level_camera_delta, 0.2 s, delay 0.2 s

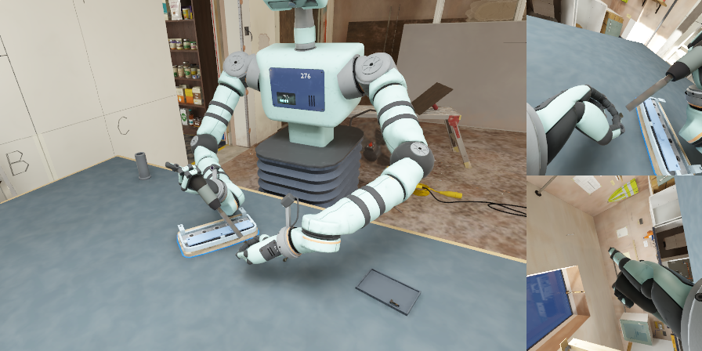R -170 281 650, 18 -92 -35, -81 7 -59, 0, tips 61 77 65, 17 31 73, 4 23 62. L -58 471 595, -42 43 80, 77 -31 56, 0, tips 15 -33 90, 16 -45 91, 5 -37 55. Base. Camera 549, -2 44 90, 100 4 0

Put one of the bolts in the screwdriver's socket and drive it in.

R500499500500500500500t493503501i500499490m500502490 L500499500499498516500t501496498i501503498m500500498 B500500500
